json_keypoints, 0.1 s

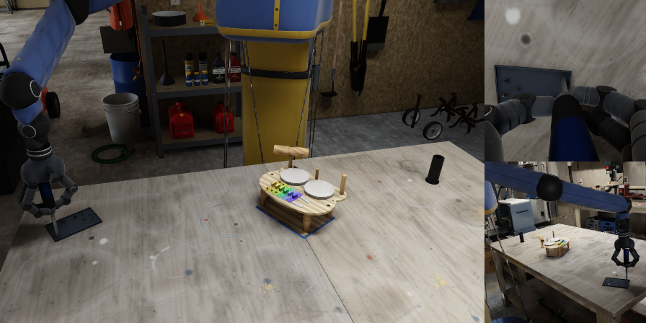R 909 -446 103, 5 -5 -100, 86 -51 7, 12, tips 0 -19 157, 15 16 159, -15 15 159. Base. Camera 1640 345 793, -83 -24 -50, -28 96 0
{"arm": {"points": [903.1, -439.7, 222.8, 895.4, -437.9, 101.9, 922.8, -454.4, 104.2], "thumb": [0.0, -19.2, 156.6], "index": [15.2, 15.7, 158.7], "middle": [-15.2, 15.2, 159.1]}, "base": [0.0, 0.0, 0.000]}

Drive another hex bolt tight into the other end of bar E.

{"arm": {"points": [907.6, -437.0, 222.7, 904.5, -438.0, 102.3, 922.0, -448.7, 103.7], "thumb": [0.0, -3.9, 148.3], "index": [15.2, 0.2, 150.5], "middle": [-15.2, 3.4, 153.4]}}
